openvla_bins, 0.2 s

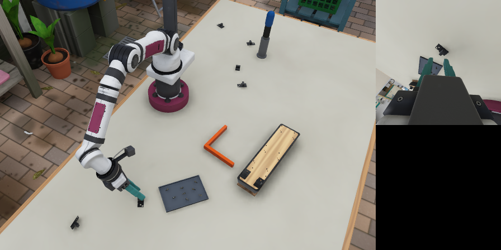R -158 218 1045, 44 56 70, -51 -49 71, 28. Camera 1764, 1 -63 -78

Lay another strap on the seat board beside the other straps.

129 129 129 109 74 103 88
